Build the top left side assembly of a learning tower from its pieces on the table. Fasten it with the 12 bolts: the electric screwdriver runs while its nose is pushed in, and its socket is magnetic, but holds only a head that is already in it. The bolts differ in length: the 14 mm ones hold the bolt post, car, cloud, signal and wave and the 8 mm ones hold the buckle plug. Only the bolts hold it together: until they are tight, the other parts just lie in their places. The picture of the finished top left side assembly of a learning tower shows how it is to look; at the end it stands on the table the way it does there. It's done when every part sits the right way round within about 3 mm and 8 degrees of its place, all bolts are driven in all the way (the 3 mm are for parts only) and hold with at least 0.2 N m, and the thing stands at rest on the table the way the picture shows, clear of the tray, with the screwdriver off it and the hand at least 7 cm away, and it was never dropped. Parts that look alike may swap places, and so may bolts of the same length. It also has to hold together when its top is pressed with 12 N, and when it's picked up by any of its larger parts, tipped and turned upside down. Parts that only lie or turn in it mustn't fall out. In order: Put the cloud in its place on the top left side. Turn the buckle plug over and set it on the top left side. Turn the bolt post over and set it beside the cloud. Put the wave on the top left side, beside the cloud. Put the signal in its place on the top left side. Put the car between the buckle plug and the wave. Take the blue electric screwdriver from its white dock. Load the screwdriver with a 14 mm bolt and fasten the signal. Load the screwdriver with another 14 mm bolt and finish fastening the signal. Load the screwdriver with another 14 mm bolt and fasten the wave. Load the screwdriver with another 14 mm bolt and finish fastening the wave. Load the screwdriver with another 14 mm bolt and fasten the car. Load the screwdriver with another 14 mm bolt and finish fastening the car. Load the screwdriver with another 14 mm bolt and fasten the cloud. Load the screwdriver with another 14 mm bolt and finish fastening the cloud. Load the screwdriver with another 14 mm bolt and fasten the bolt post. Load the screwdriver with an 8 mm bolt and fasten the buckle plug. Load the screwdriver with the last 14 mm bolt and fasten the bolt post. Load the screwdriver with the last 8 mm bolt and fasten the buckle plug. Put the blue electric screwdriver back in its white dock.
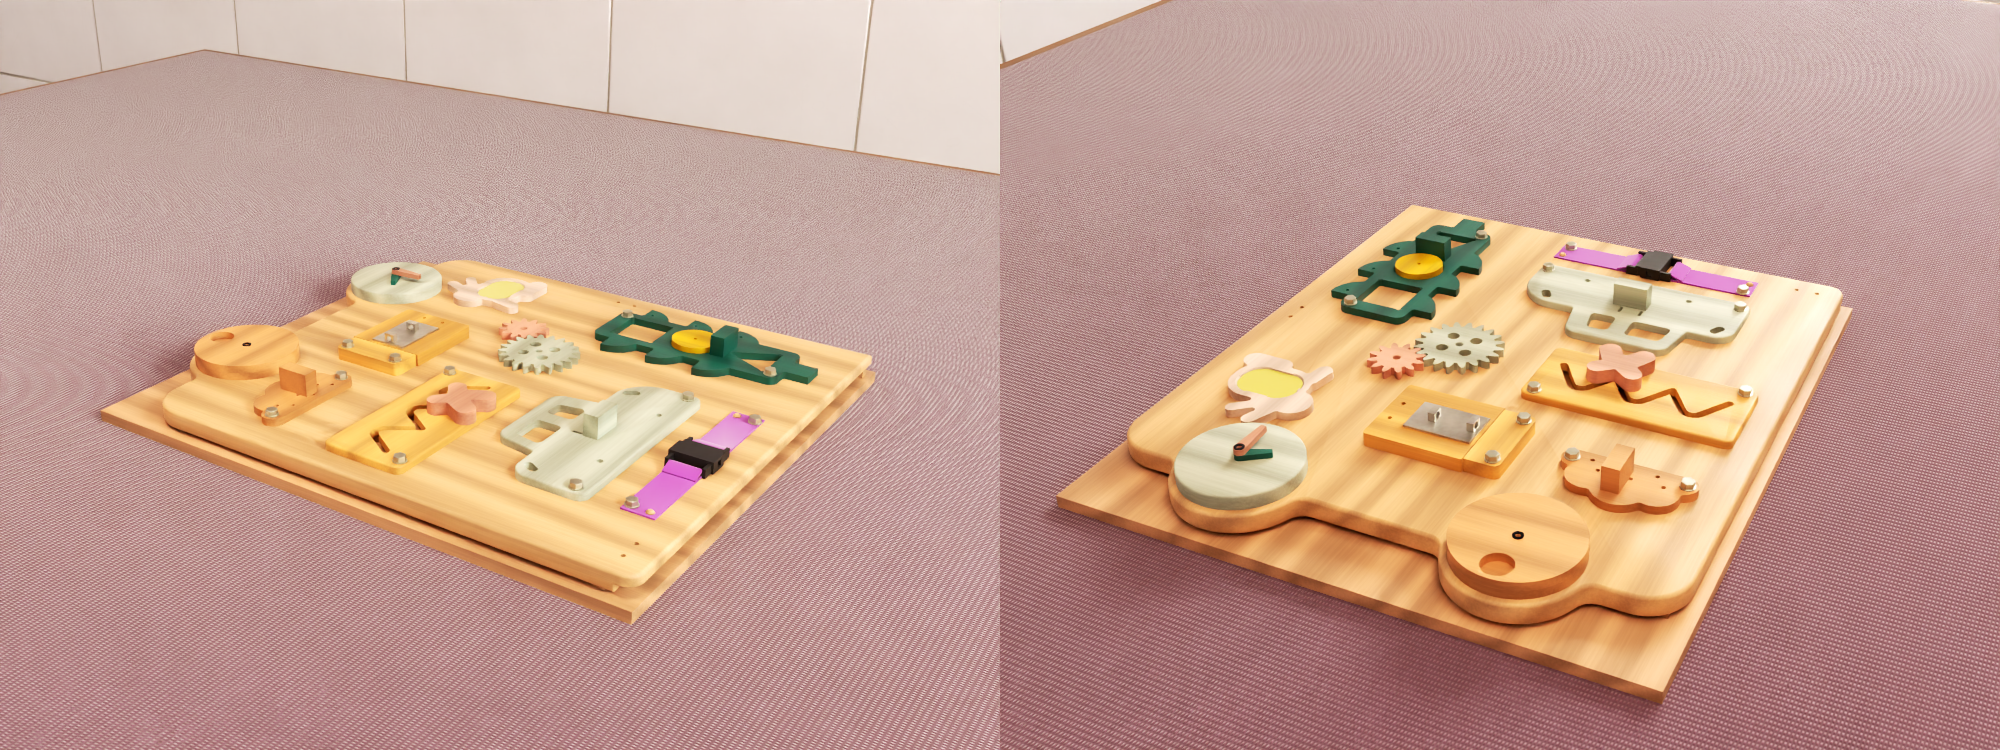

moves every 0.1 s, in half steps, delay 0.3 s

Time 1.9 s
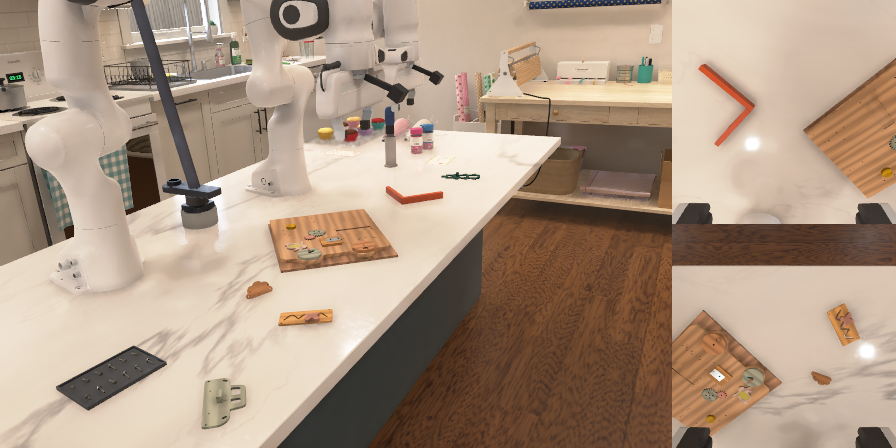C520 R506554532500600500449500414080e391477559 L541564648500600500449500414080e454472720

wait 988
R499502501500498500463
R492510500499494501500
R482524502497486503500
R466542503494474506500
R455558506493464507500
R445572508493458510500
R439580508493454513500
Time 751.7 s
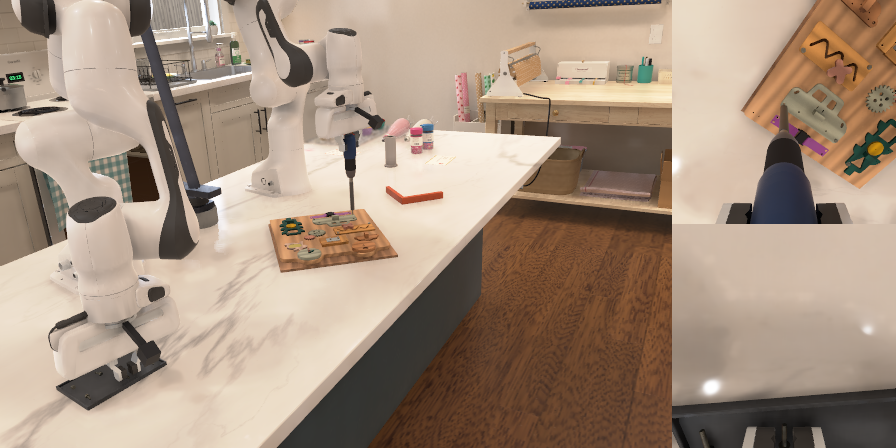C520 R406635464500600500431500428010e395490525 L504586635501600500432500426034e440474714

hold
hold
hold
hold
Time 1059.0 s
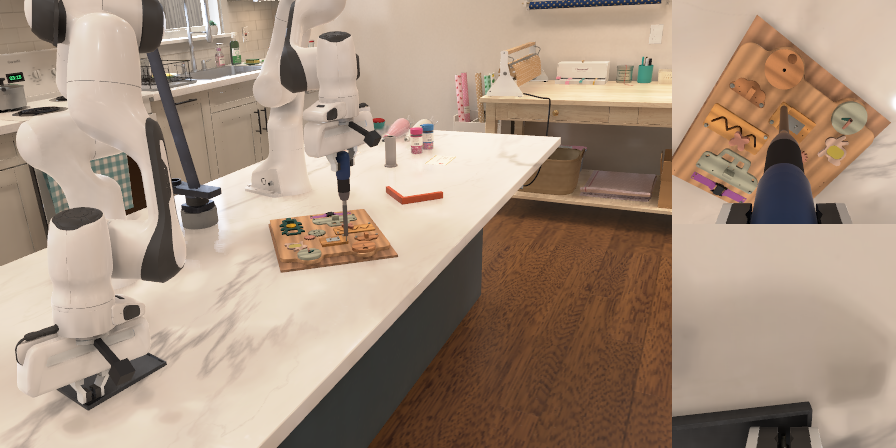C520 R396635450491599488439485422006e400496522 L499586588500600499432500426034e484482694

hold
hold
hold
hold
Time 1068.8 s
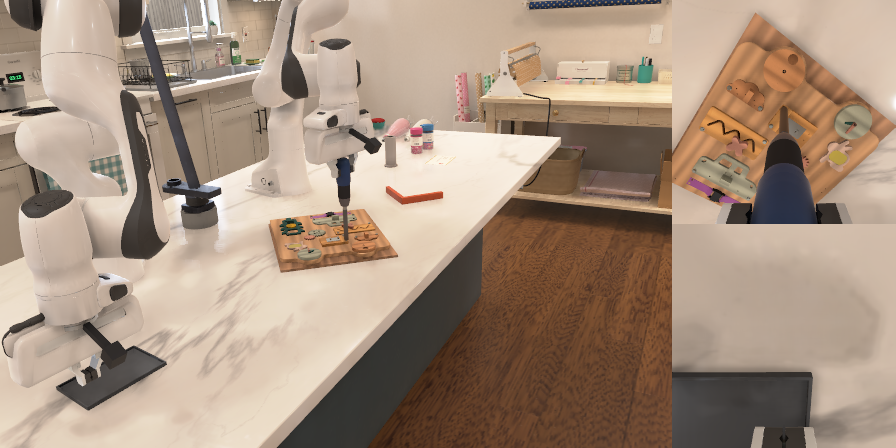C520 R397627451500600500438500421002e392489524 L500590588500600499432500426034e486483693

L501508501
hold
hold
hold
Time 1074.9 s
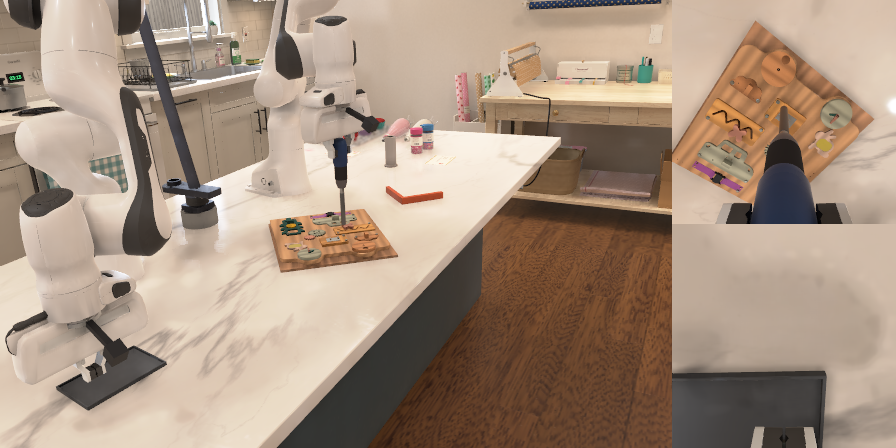C520 R399627454503600503434504425002e391488525 L498577585501600499435500424034e481480695

R563484578532540484500 L455468412499478499500
R566484578534540485500 L453468413499478499500
R566486578537540488500 L455472417497478500500e502544438
R565488580538538490500 L458474423497480500500
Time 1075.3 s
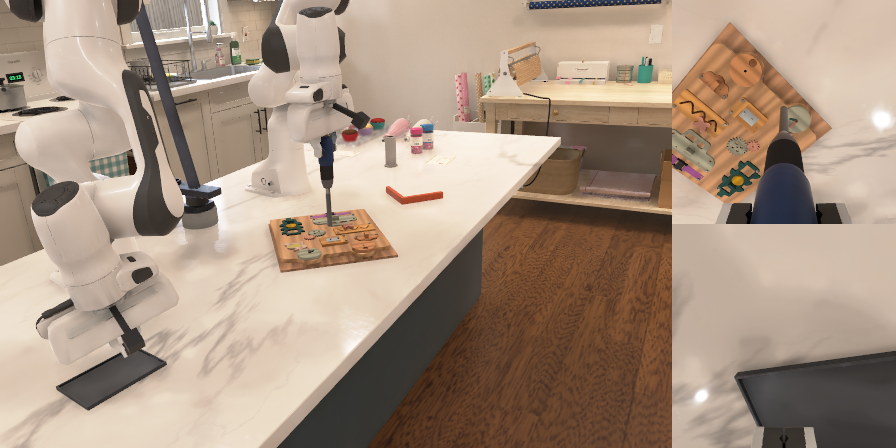C520 R411624468517597519418524448002e389485530 L490572569501600500448500415034e485486686

R565486580539536491500 L465480435499486499500
R565486580541534492500 L470484451499492499500
R566486578544534495500 L483492469
R565484577544532495500 L490496485499498501500
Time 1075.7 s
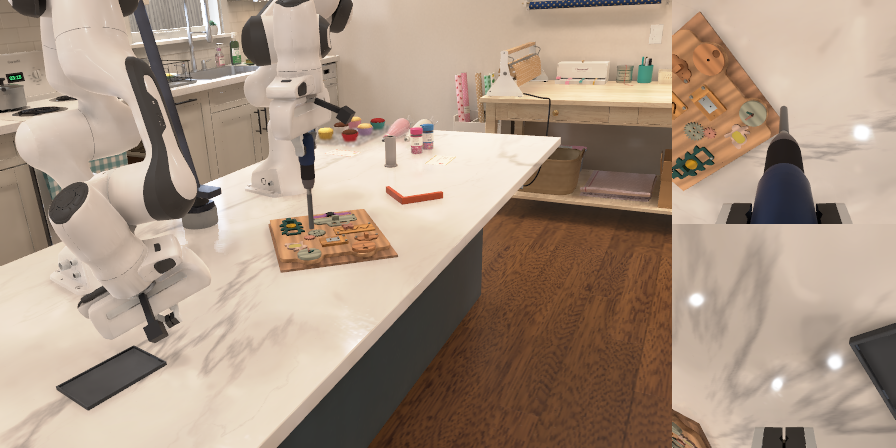C520 R425622485533588535410540482002e388482534 L480566552501600500462500408034e485495672

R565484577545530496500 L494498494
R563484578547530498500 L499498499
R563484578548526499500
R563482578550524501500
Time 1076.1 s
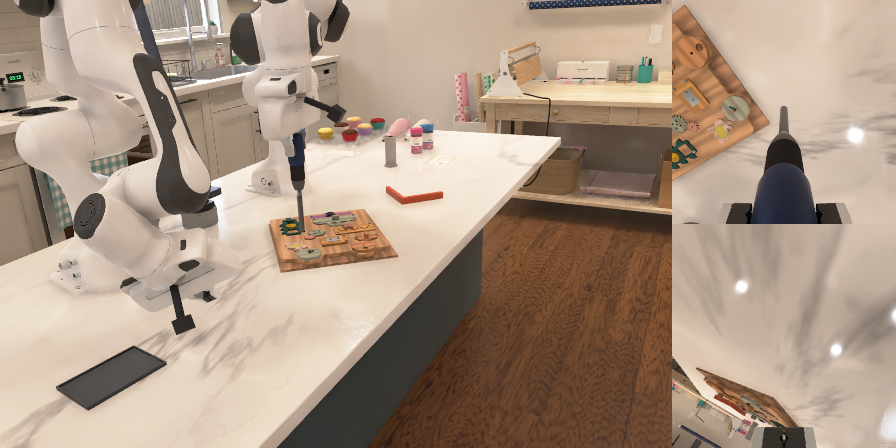C520 R439619501546573550412543518002e389482536 L477565546501600500464500407034e483500666

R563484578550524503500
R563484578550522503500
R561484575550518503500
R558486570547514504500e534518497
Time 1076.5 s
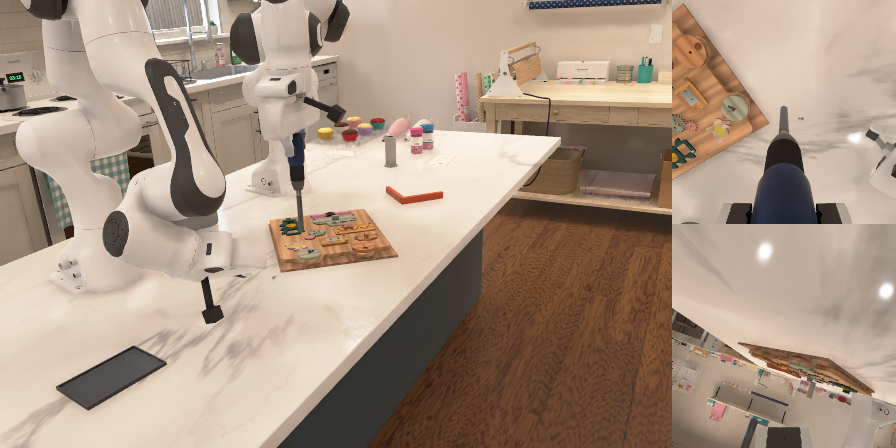C520 R452615518557554563418530549000e392483536 L477565546501600500464500407034e483500666

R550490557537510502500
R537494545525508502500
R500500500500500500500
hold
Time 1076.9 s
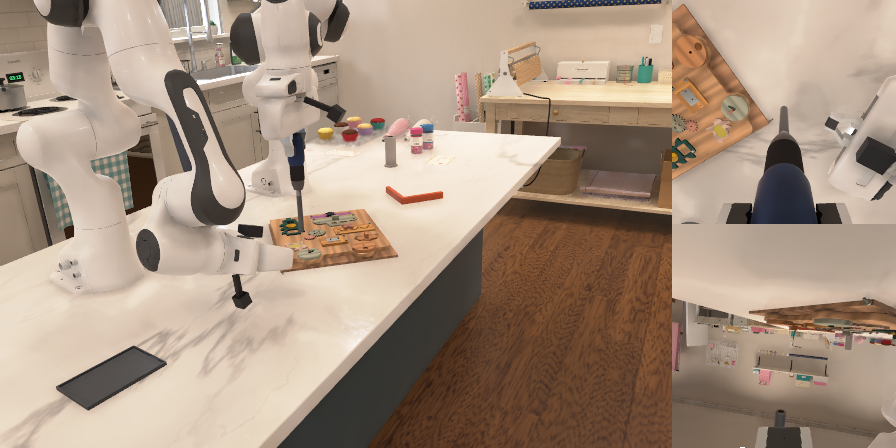C520 R465612534563533570425507565000e398486535 L477565546501600499464500407034e483500666

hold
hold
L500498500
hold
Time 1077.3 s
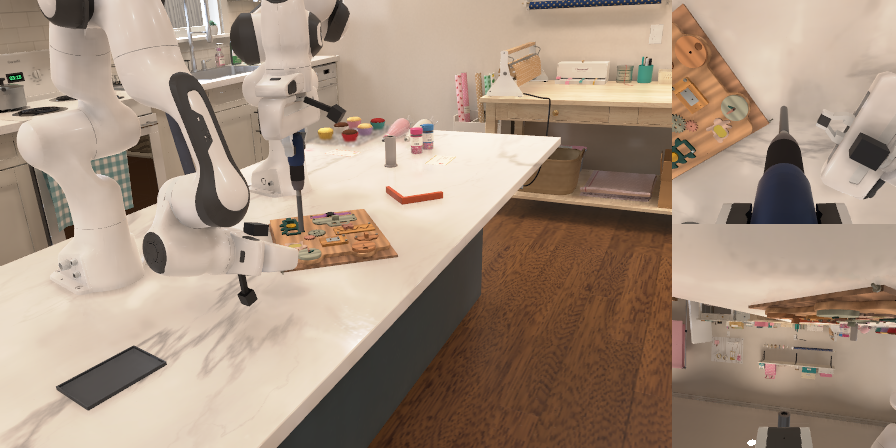C520 R466612535564531570425505566000e399487535 L477565546501600499465500407034e483500666

hold
hold
hold
hold
hold
hold
hold
hold
hold
L500498500
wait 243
R500496500497498497514 L503498506
R500490503491496494510 L510498518500502500500
R500484506481494490500 L522494538500506500500
R500480506473488485500 L533494557500508500500
R499480507466484481500 L542492574500510500500
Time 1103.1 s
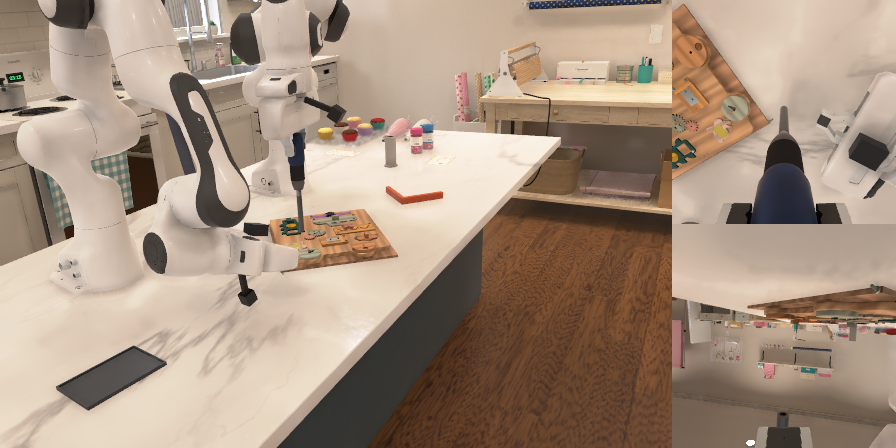C520 R466612535564531570425506566000e399487536 L477565547501600500464500407034e483500666

R499482510459480477500 L547494587501510501500
R499486513456478477500 L549492593501510501500
R500490511456478477500 L550492595501512501500
R500492511456476477500 L552492595501512499500
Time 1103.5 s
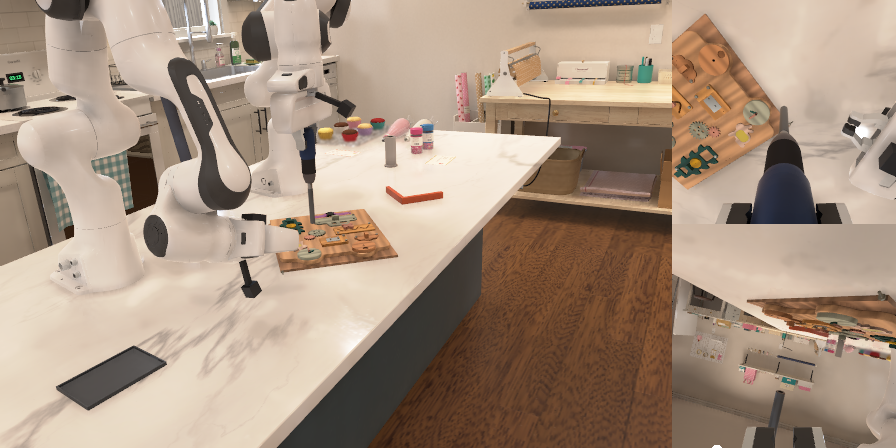C520 R466608536562538569422526557010e395483540 L483564558501600499459499409034e484491677

R500494511457474478500 L554492594501512499500
R497496511459472479500 L554492594503512500500
R497498511459472479500 L552492593503512500500
R499498510459470479500 L552492593501510499500
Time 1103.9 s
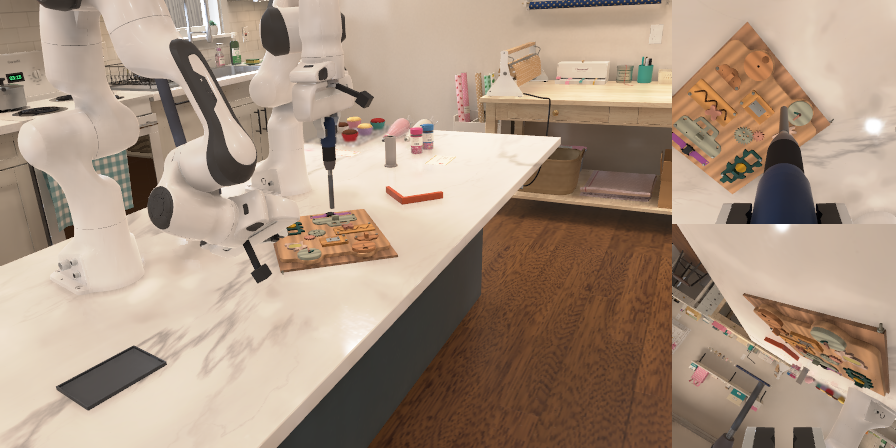C520 R466606538559549565422555529010e390479547 L494563578501600498451499413034e477480693

R500500511460468481500 L552492595501510499500
R500500511460468481500 L551492597501512499500e417496522
R499500510462468482500 L551492594500512500500
R499502510462466482500 L548492588501510499500
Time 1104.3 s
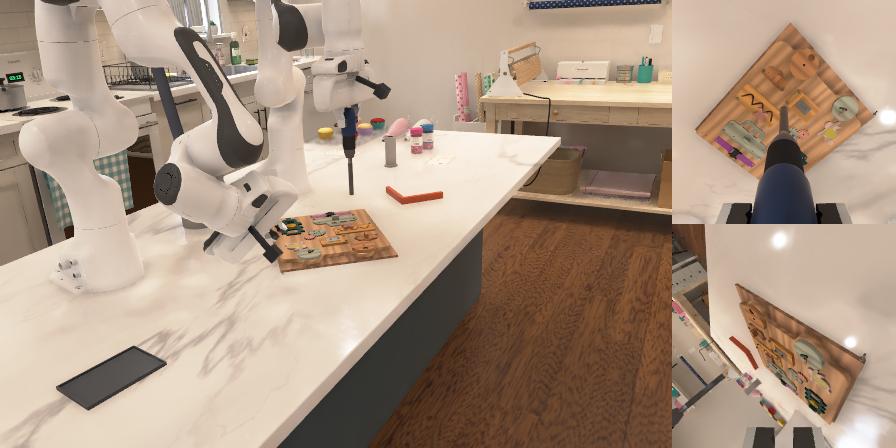C520 R465605541554559560430571493010e387477552 L506562597501600499443499418034e459474703

R499502510463464484500 L546494581503508500500
R497504511464462485500 L538494564503508500500
R497504511464462485500 L528496546501506499500
R499506510464462485500 L515496525
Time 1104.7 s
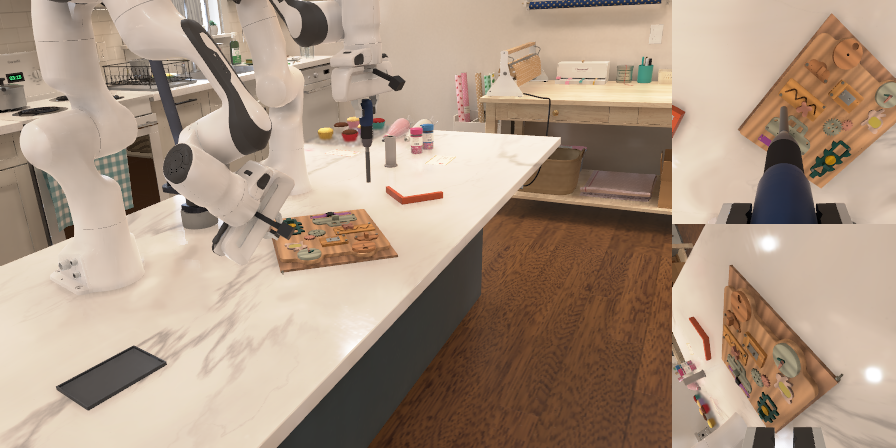C520 R465605543548569554447572455010e385475556 L517561618501600498436499423034e445474708

R500506511466460486500 L504496510
R499506510467460488500
R499506510467458488500 L500498500
R499506513469456489500
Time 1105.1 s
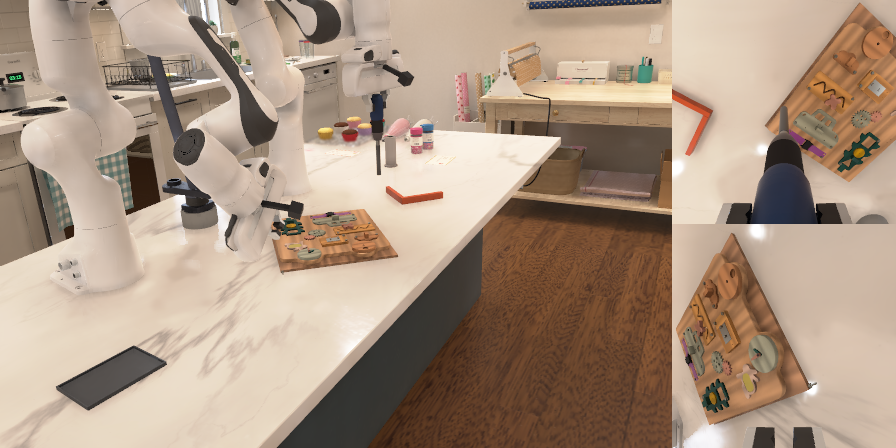C520 R465606545542577548473561425010e384475558 L523560628502600499432500426034e441474710

R499508510470456491500
R499508510470456491500
R497510511472454492500
R497510511472454495500
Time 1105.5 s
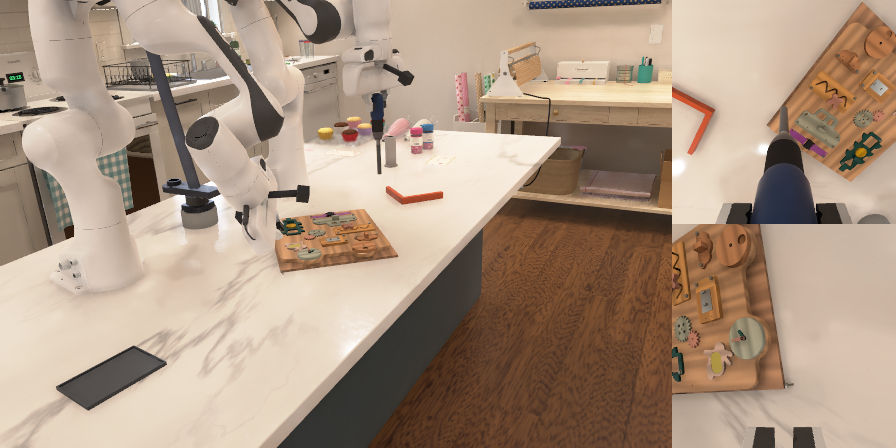C520 R465607547535584540505541409010e384475560 L523560629502600499433500426034e441474710

R499512510473454496500
R499510510474452495500
R497512509476452496500
R499512510477452498500
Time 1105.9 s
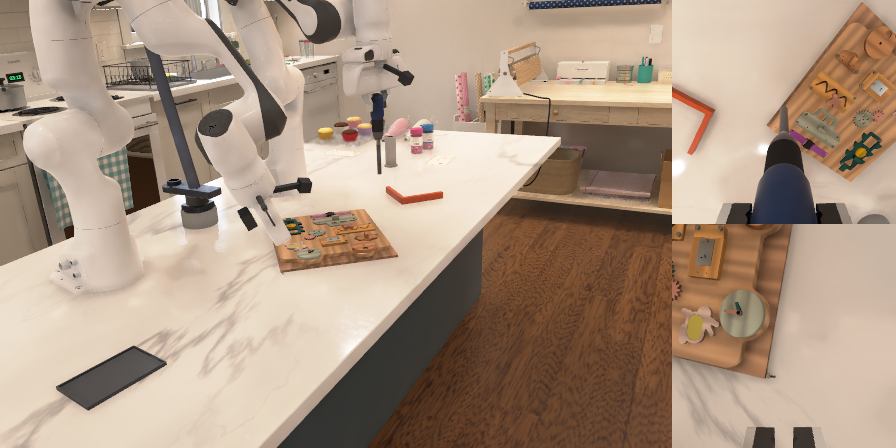C520 R464609549528590532539520410010e385475562 L523560629502600499433500426034e441474710

R500514511476452499500
R499514510477450500500
R497514511480450500500
R497516511482450502500
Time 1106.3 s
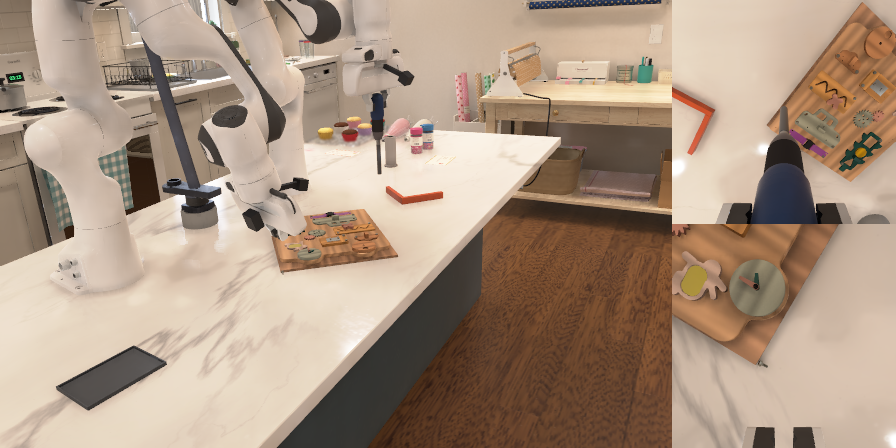C520 R464612551520595524570503428010e387476562 L523560628502600499433500426034e441474710

R497518511482448502500
R497520509482448505500
R497522509483450506500
R499528510486452506500
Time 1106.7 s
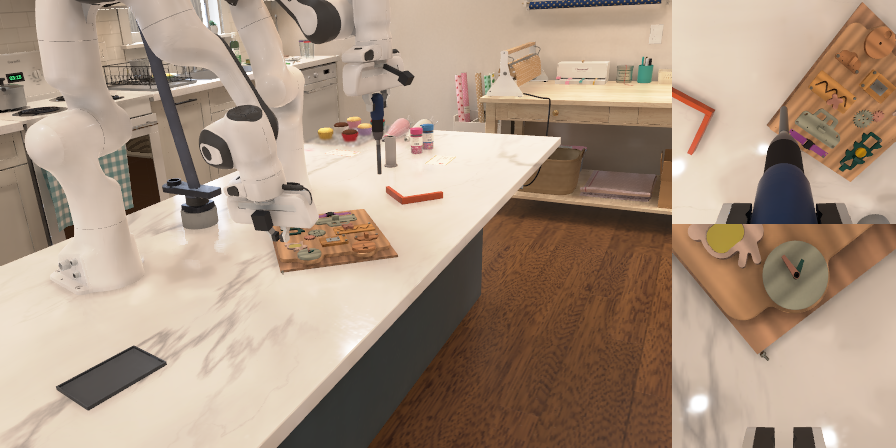C520 R464615554512598515592495460010e390476562 L523560629502600499433500426034e441474710

R497534509487454504500
R499536507490460504500
R500536506493472504500
R500528503496484504500
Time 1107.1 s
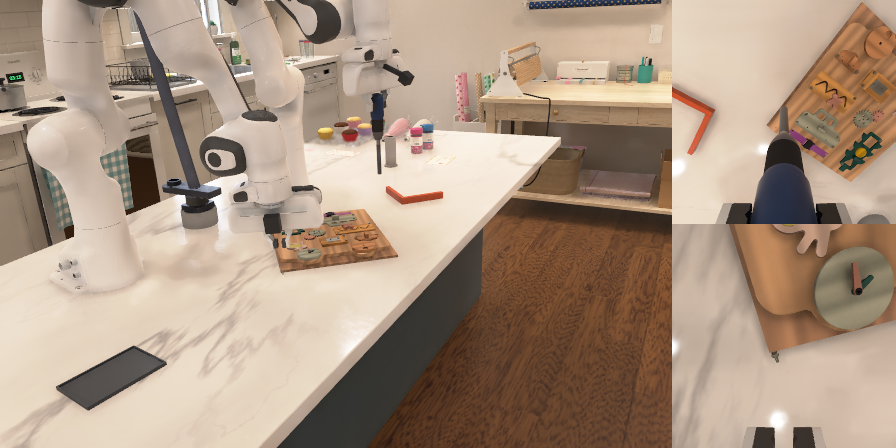C520 R463620556504600506600496498010e395478561 L523560629502600499433501426034e441474710

R499518501499494501500
R501508501
hold
hold
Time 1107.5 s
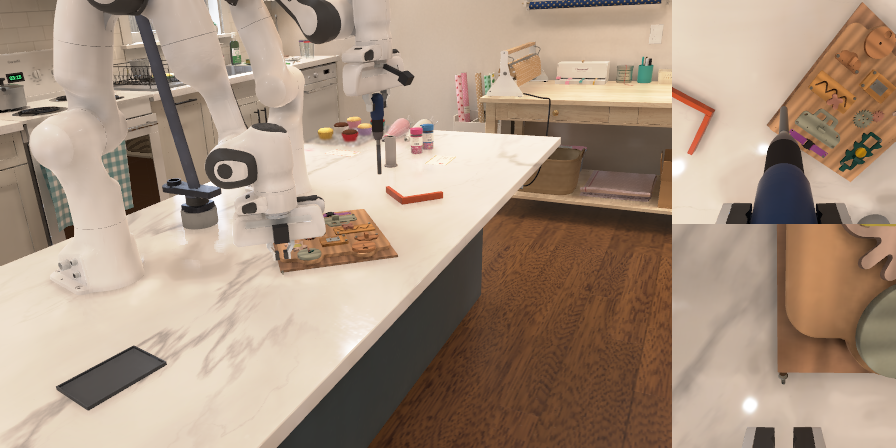C520 R463627557500600500598500521010e403482561 L523560628502600499433501426034e441474710

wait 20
R500502500
R500504500
R499508499
R499514499
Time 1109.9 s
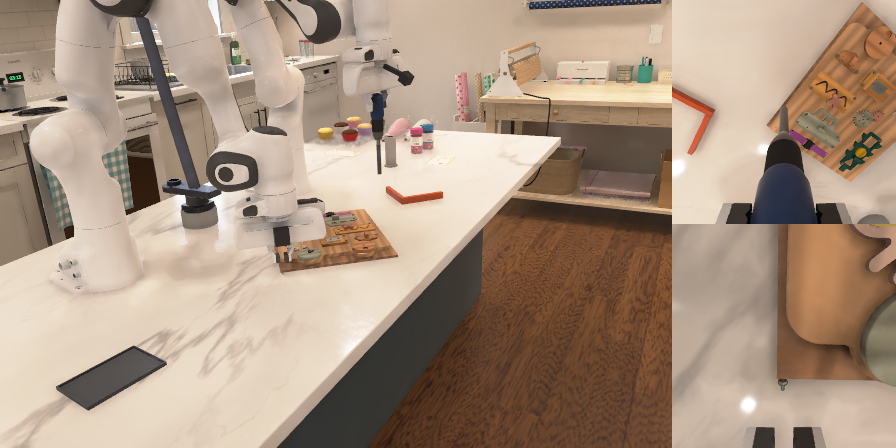C520 R463628557500600500598500521010e404483561 L523560629502600499433500426034e441474710

R500518500
R500520500
R500518500
R500512500
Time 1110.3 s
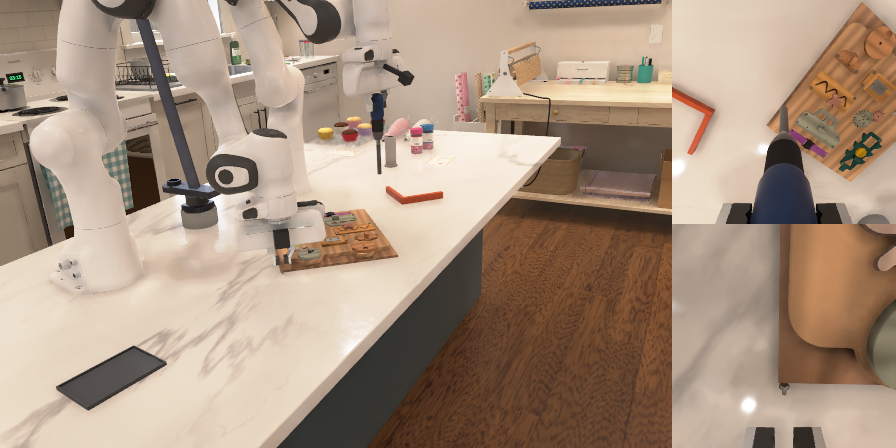C520 R463630557500600500598500521010e406484560 L523560629502600499433500426034e441474710

R500506500
hold
hold
hold
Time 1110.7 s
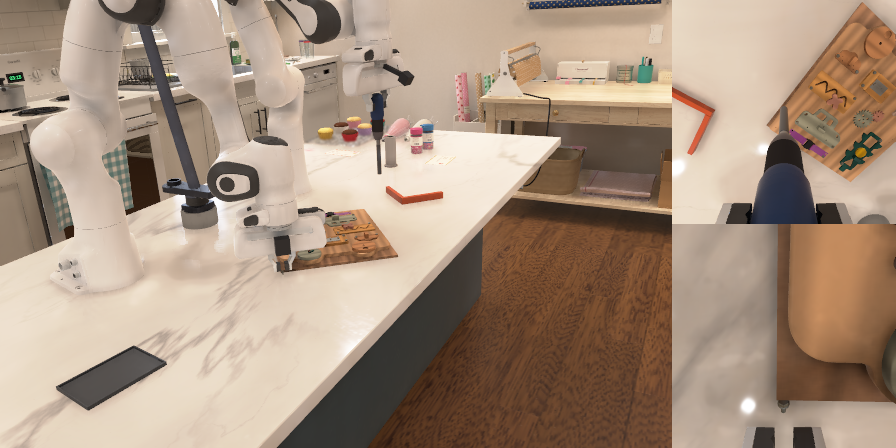C520 R463634557500600500598500521010e409486560 L523560628502600499433500426034e441474710

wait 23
R500502500
R500506500
R500508500
R500510500
R499510501
R499508501
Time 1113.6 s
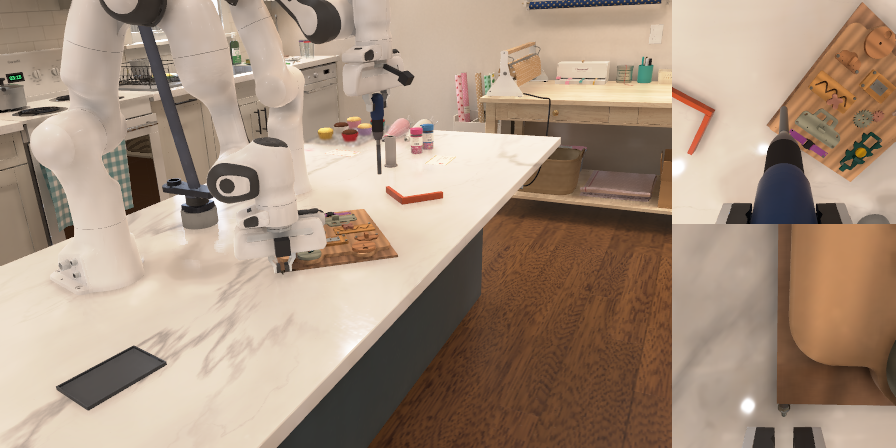C520 R463634557500600500598500521010e410487560 L523560629502600499433500426034e441474710

R500504500
hold
hold
hold
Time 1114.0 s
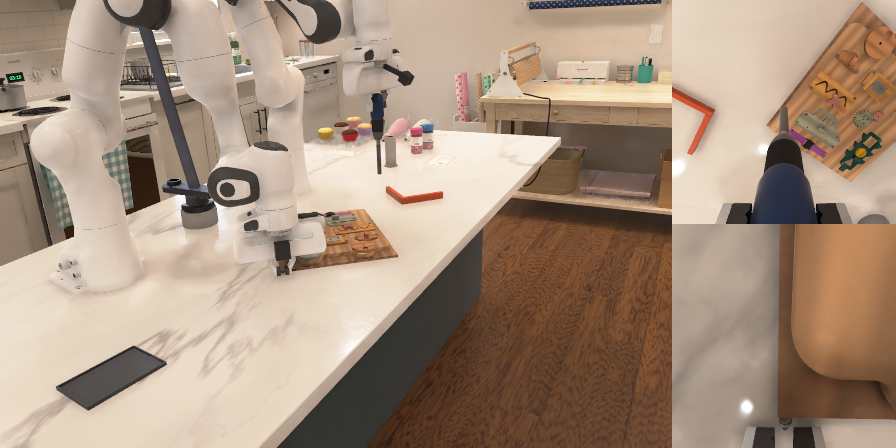C520 R463636557500600500598500521010e412488560 L523560628502600499433500426034e441474710

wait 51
R500500500500502500497
hold
hold
R500500500500500500497
hold
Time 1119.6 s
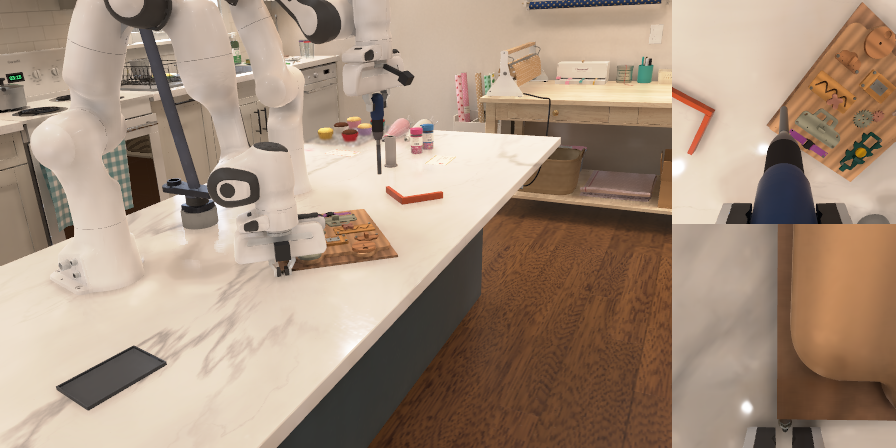C520 R463637557500600500598500521004e412488560 L523560629502600499433500426034e441474710

hold
hold
hold
R500496500500500500505
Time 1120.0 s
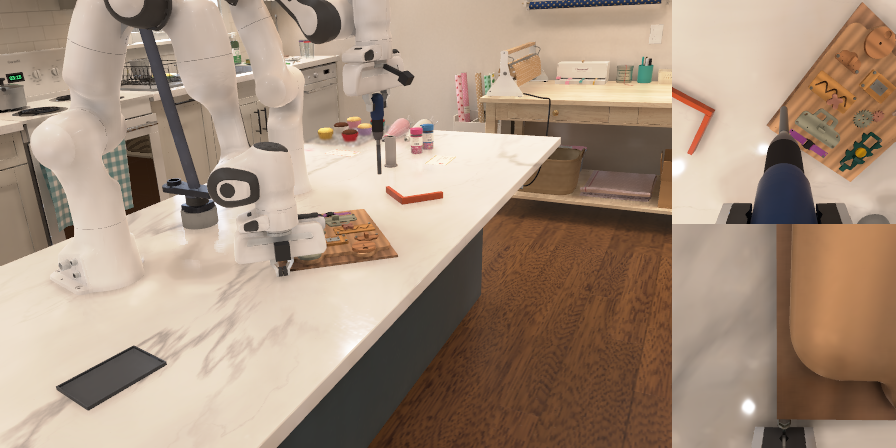C520 R463637557500600500598500520002e412488560 L523560629502600499433500426034e441474710

R500486500
R500476500
R500470500
R500470500
R501474499
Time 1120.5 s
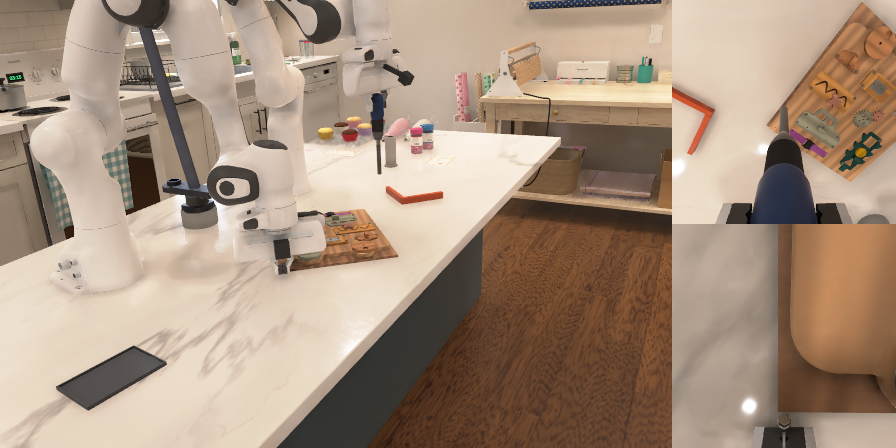C520 R463635557500600500598500520002e411487560 L523560628502600499433500426034e441474710

R501480499
R500490500
hold
hold
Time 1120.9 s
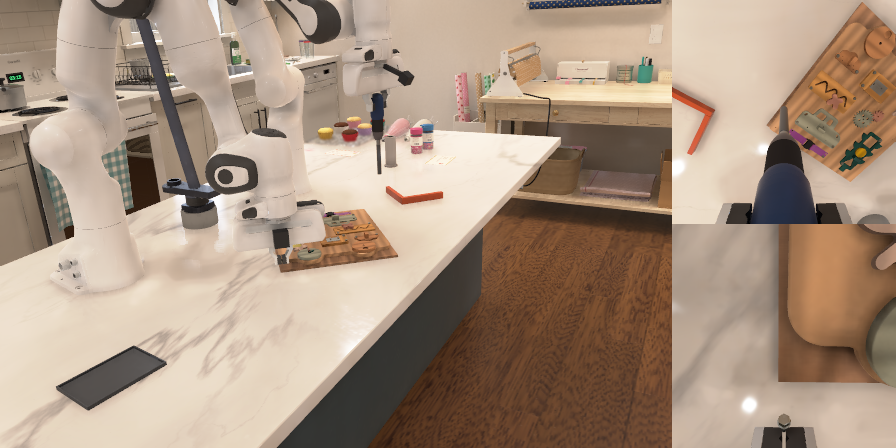C520 R463629557500600500598500520002e405483560 L523560629502600499433500426034e441474710

hold
hold
hold
hold
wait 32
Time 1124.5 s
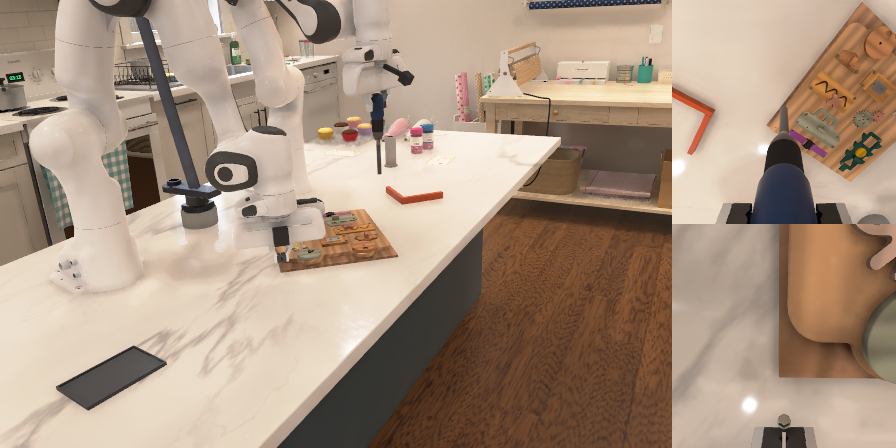C520 R463628557500600500598500520002e403483560 L523560628502600499433500426034e441474710

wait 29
R500498500
R500490500501502499500 L498498487
R500478497504504496500 L495496473500496500500
R503462491513510490500 L491494452500492500500
R505448486520518486500 L488492432500488500500
R507444482524522484500 L482492421499486501500
R505448483527522484500 L479492421499488501500
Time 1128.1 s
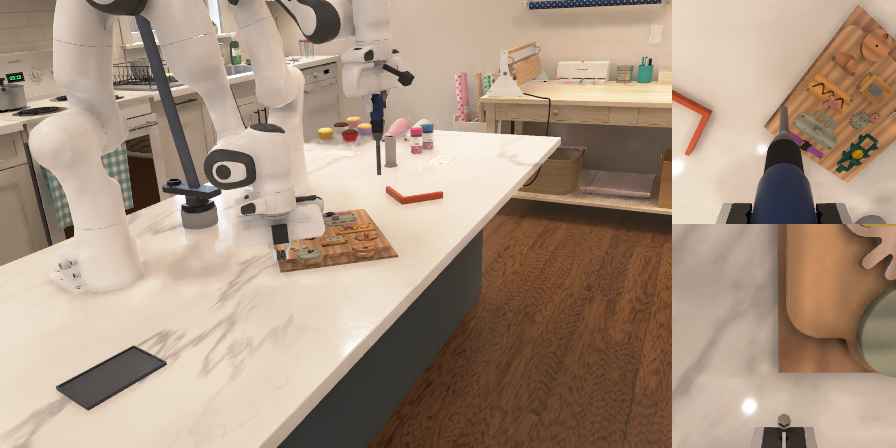C520 R463626557502600501598498519002e401481560 L522560626502600499433500425034e442474710

R505452483529524484500 L476492421500488500500
R505452480534526483500 L469492414500486500500
R505452480539528482500 L463490406497484500500
R508456480542528482500 L458490403497484500500
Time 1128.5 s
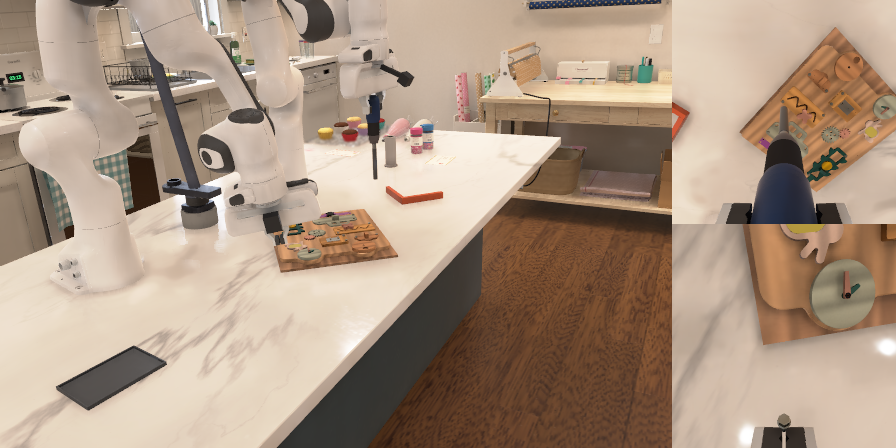C520 R464615553515597517599484503002e390477560 L519558610501600499441500419034e453473706

R508460477544528484500 L452490406499484501500
R508464477546526484500 L448490407499484501500e577532458
R507466476548524485500 L445490410499486501500
R507472476549522487500 L444492415499486501500
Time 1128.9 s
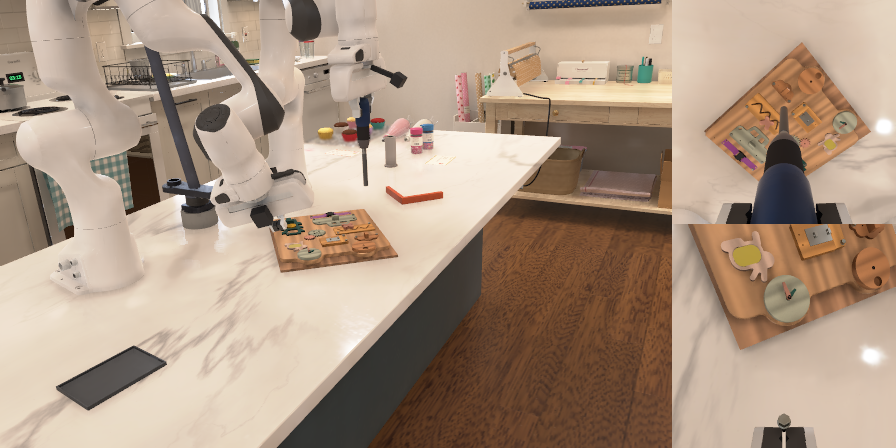C520 R465605549533587536594474478002e382474563 L511557591502600500452501413034e469476700

R507476476551520488500 L438492415499486501500
R505482474552518489500 L435492418499484499500
R505488474551516491500 L432492423499486499500
R505502477548514491500 L432492429499488499500
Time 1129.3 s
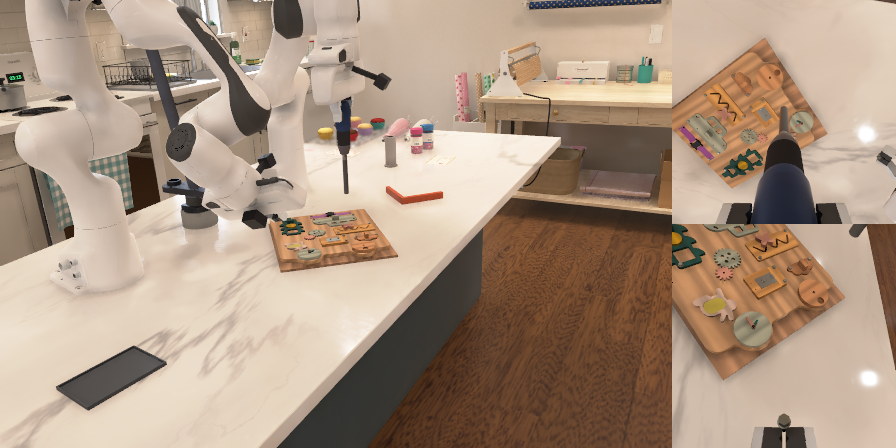C520 R466598544550567555585476452002e380474560 L499555572501600500462500407034e483483689

R505512483544510492500 L438494434499488501500
R506520491534508494500 L448496447499492501500
R508518497523506497500 L463496461500496500500
R507514501513502498500 L478496476499498499500
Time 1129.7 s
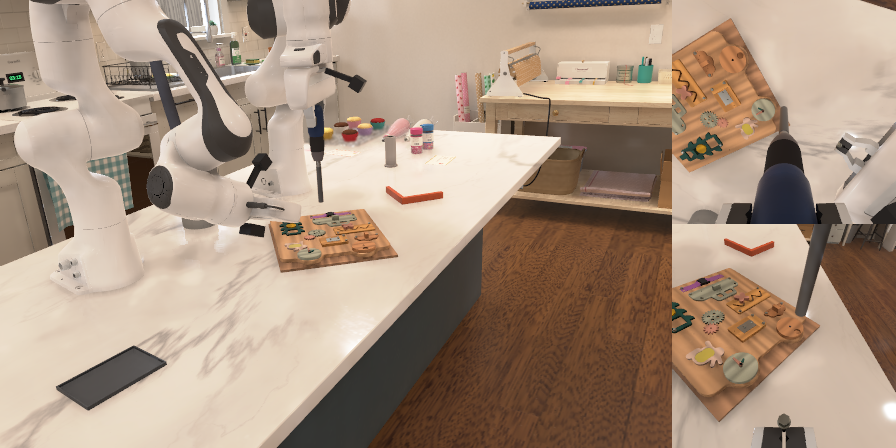C520 R468596539561542567576490436002e384476549 L485553555501600500473500404034e483492675

R504508501 L490498487
hold
R500500503 L500498500
hold
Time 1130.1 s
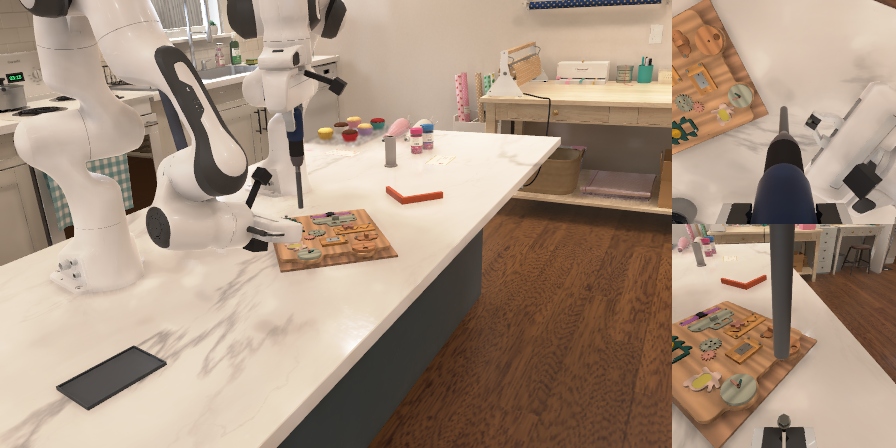C520 R470599538565527571574500432002e389481538 L477553547501600500478500403034e481498666

hold
hold
hold
hold
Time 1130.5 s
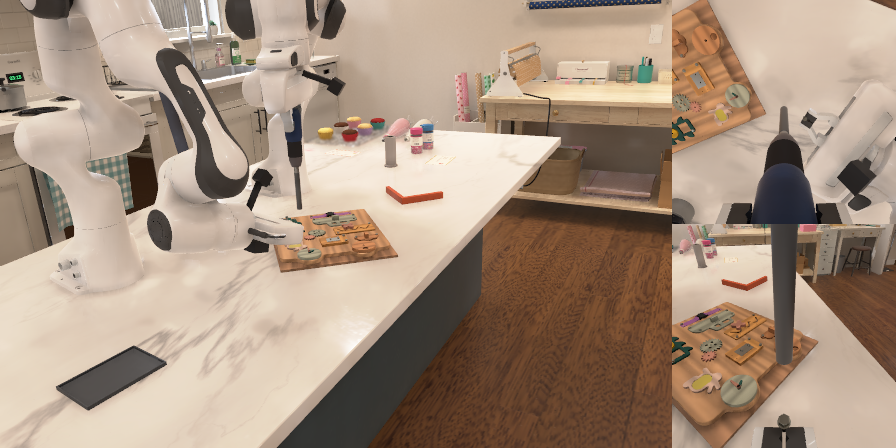C520 R470600539565527571574500432002e390481538 L476553546501600499477500403034e480498666

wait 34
R504500504
R509500508
R516500518500502500500
R523500525
R523498528
R519498521
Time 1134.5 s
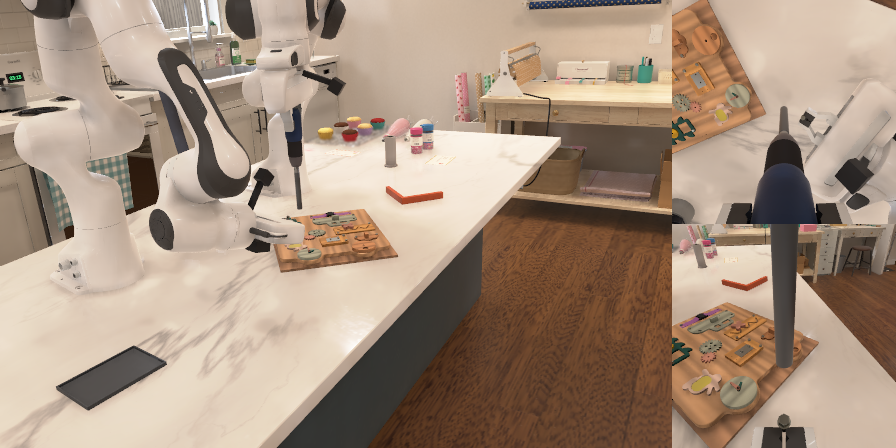C520 R471600540565527571574500433002e390481538 L477553546501600499477500403034e481498666

R513498513
R507498507
R503494503
hold
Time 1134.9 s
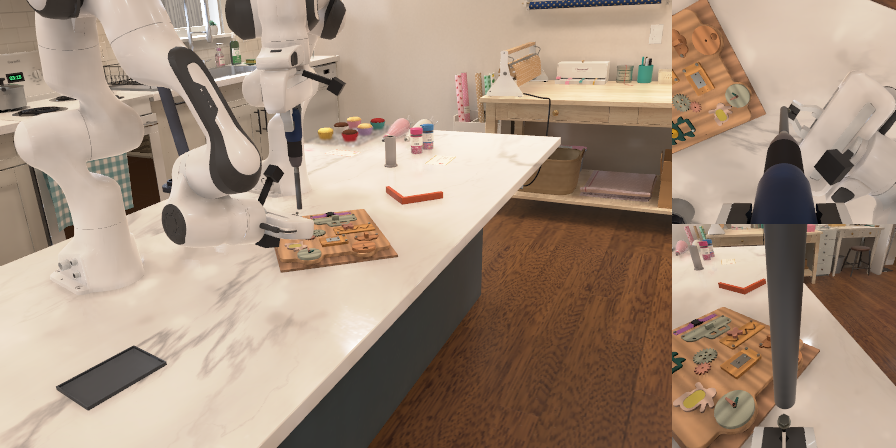C520 R475599545566527571573500432002e392481540 L477553546501600499477500403034e480498666

R500496500
R500496500
hold
R500496500
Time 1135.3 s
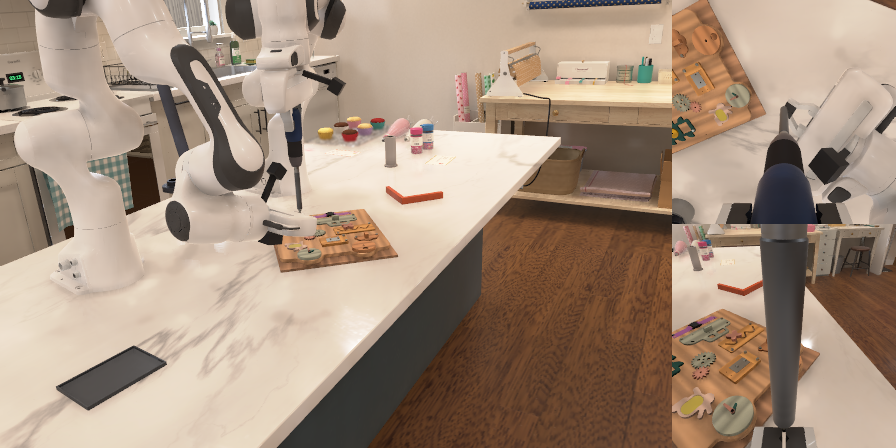C520 R476599546566527570573500432002e391481541 L477553546501600499478500403034e481498666

R500496500500496500500
R500498500500488500500
R500500500500498500500
R500498500500520500500
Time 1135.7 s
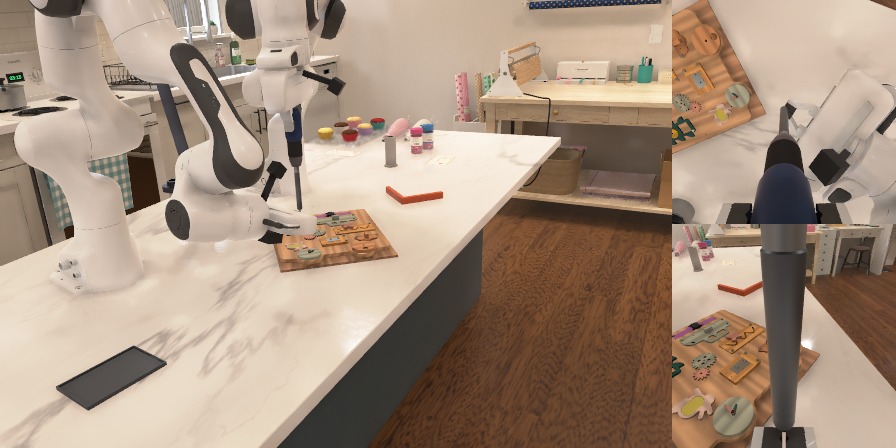C520 R476598546566527571573500432002e391481541 L477553546501600499477500403034e480498666

hold
R500498500500498500500
R501498499500490500500
R500498500500494500500
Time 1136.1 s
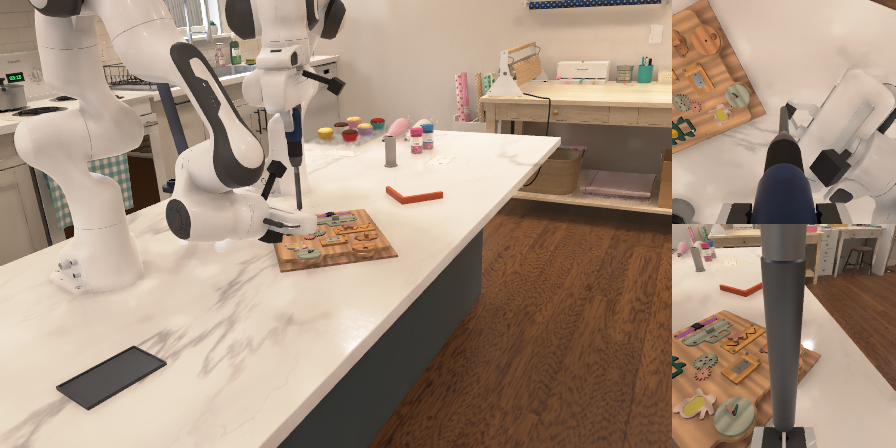C520 R476598546567527569572500430002e391480542 L477553546501600499477500403034e480498666

R500498500 L500500500
hold
hold
hold
